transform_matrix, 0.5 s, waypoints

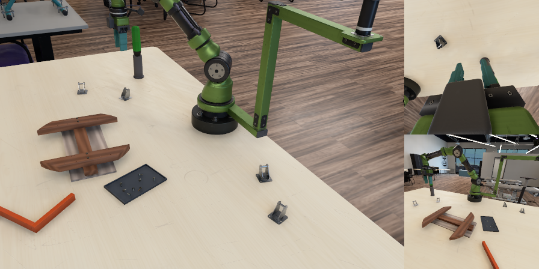R 193 -444 172, 1 0 -100, 5 -100 0, 42. Camera 602 977 674, -42 -74 -54, -88 47 3
matrix: 0.999 0.046 0.013 0.193 0.046 -0.999 -0.001 -0.444 0.013 0.002 -1.000 0.172; gripper: 0.042

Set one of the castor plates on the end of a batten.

matrix: 0.910 0.415 0.002 0.222 0.415 -0.910 -0.003 -0.327 0.000 0.004 -1.000 0.081
